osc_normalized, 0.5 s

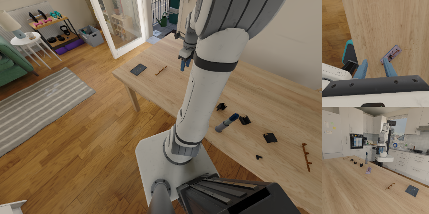R 445 -197 1062, 0 0 -100, 47 -88 0, 43. Base. Camera -16 129 1504, 48 -18 -86, -35 -94 0

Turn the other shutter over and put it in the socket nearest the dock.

[0.023, 0.022, -0.001, 0.000, -0.006, 0.026, 0.22, 0.022, -0.002, -0.525]
